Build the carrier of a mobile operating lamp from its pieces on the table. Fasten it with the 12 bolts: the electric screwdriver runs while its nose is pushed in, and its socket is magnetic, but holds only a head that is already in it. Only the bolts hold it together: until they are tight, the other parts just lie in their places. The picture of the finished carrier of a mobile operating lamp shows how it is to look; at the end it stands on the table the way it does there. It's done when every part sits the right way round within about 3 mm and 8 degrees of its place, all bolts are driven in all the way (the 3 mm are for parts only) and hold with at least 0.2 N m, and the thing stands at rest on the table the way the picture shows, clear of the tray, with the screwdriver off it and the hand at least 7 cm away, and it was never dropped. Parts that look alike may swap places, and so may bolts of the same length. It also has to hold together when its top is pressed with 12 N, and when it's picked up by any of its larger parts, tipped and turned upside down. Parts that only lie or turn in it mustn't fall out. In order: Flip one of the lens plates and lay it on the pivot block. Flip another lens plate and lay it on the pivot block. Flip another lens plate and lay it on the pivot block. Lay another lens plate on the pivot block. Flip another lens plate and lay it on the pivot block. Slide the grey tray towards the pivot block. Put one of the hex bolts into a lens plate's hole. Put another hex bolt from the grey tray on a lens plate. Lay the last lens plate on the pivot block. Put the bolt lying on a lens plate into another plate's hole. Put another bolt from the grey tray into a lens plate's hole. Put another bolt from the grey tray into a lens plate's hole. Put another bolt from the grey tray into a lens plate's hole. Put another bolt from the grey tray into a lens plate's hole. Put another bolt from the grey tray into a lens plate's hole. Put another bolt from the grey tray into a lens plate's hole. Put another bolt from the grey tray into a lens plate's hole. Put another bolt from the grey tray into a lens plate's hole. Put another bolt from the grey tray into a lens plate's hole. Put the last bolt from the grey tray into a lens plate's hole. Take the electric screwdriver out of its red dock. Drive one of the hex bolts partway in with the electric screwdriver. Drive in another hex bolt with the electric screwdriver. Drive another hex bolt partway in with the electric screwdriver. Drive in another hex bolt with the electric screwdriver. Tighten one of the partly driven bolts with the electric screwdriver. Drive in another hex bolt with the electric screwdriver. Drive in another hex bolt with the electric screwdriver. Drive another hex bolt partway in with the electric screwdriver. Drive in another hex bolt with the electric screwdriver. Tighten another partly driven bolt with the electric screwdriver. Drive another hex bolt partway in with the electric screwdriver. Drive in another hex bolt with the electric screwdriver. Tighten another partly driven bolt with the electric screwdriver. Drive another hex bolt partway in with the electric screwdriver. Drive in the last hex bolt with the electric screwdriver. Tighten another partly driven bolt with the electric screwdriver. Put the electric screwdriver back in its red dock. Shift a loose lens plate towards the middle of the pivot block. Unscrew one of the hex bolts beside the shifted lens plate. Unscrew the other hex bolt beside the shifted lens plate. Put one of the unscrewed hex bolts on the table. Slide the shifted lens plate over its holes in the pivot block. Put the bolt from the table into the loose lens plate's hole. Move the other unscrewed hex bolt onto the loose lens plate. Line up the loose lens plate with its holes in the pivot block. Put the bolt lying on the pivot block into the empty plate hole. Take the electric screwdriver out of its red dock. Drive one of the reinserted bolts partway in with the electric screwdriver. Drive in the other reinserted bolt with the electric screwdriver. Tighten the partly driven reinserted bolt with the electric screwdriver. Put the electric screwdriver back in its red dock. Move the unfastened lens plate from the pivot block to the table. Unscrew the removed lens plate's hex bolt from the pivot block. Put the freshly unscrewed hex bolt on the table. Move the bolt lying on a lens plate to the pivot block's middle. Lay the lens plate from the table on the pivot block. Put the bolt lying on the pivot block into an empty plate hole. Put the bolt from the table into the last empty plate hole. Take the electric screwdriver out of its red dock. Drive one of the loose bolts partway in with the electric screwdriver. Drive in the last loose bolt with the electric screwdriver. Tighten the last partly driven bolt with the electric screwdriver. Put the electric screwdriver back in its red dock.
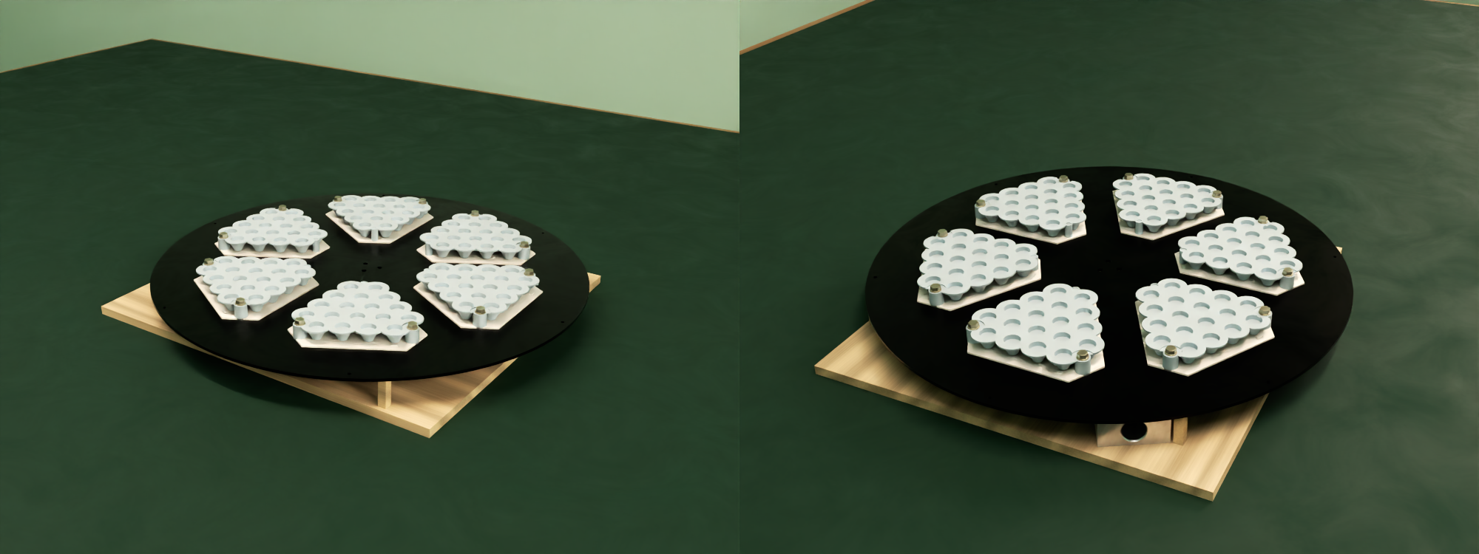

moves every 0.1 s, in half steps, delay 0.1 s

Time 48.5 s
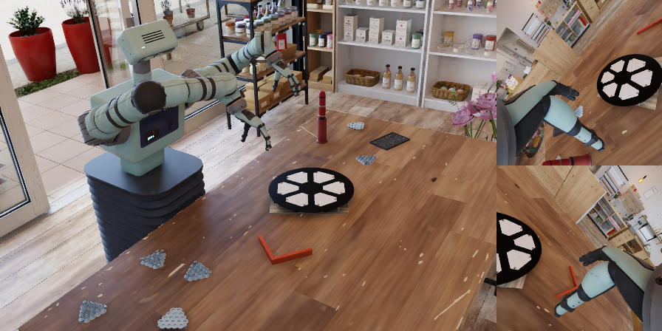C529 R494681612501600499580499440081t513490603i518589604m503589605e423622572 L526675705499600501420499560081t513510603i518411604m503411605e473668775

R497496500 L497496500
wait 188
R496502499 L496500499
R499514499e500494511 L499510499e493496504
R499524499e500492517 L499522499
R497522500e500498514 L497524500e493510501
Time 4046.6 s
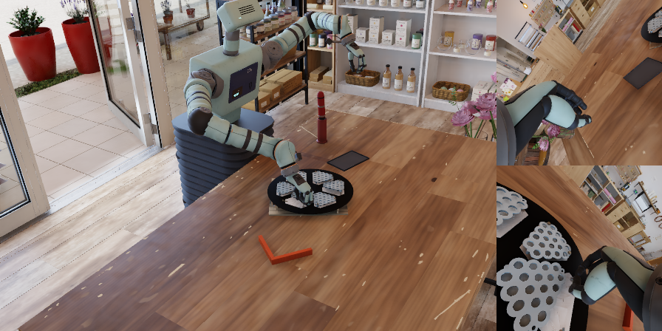C529 R531745616499600502567502425000t515531590i516545592m505537554e447670637 L605680766500600502433499574010t513473605i518449605m503450605e567647855

R500498500501450499500
R499496501501452499500
R499496501500450500500
R500496500500450500500
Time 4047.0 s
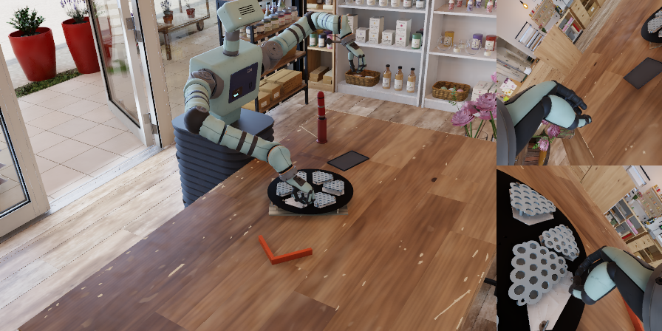C529 R531745616498600502590502456000t515531590i516545592m505538554e445670637 L606680766500600502433499574010t513473605i518449605m503450605e567647855

R499496499500450500500
R499498501500450500500
R499498501500450500500
R499496501500450500500
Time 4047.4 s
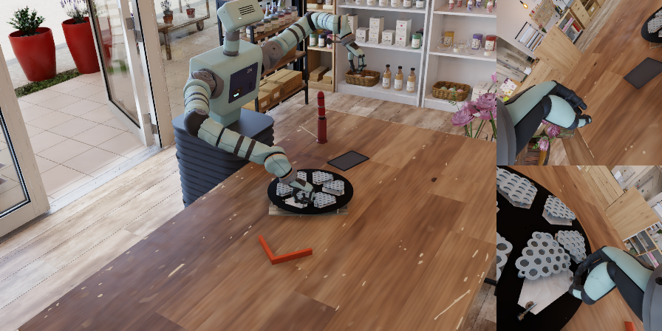C529 R530745616497600500600503492000t515531590i516545592m505538554e446675637 L605680766500600502433499574010t513473605i518449605m503450605e567647855

R499496501500448497500
R499496501501448499500
R499496501500450500500
R497496503499450501500
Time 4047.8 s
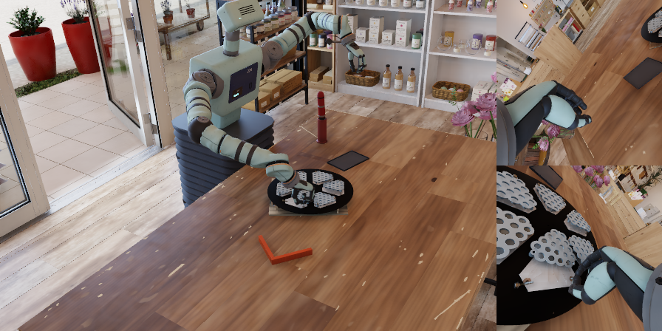C529 R530745615498600500595502531000t515531590i516545592m505538554e451681638 L606680766500600502433499574010t513473605i518449605m503450605e567647855

R497496503499458501500
R499496501500470500500
R499496501500484500500
hold
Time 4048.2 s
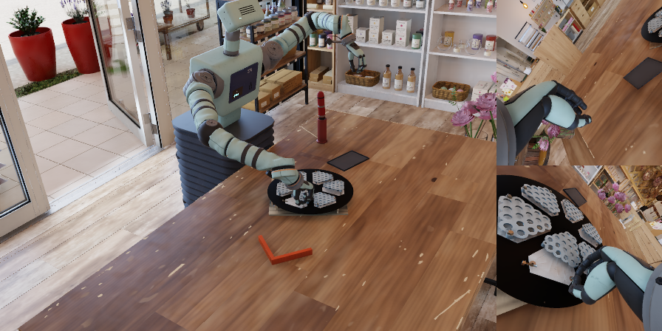C529 R530745615498600499583502556000t515532590i516545592m505538554e457684640 L606680766500600502433499574010t513473605i518449605m503450605e567647855

hold
R497496503500500500500
hold
hold
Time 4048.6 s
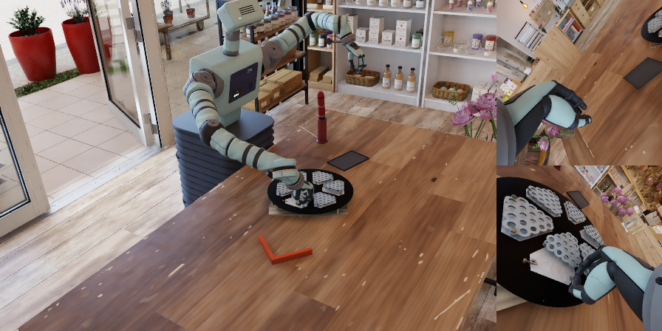C529 R530745615498600499582502557000t515532590i516545592m505538554e457684640 L606680766500600502433499574010t513473605i518449605m503450605e567647855

hold
Rt500502499i500497498
Rt500501500i500499500
Rt500499500i500501500
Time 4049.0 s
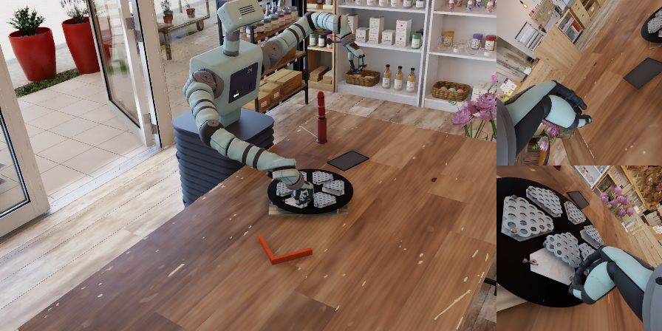C529 R530745615498600499582502557000t515532590i516545592m505538554e457684640 L606680766500600502433499574010t513473605i518449605m503450605e567647855

Rt500498500i500502500
Rt500497500i500503500
Rt500496500i500503500
Rt500494500i499507499m500499503
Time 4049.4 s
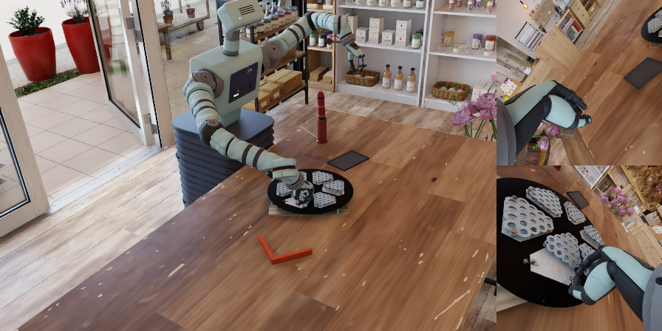C529 R530744615498600499582502557001t515529590i516548593m505538554e457684640 L606680766500600502433499574010t513473605i518449605m503450605e567647855

Rt500496500m500499505
Rm500499506
Rm500500505
Rm500500504
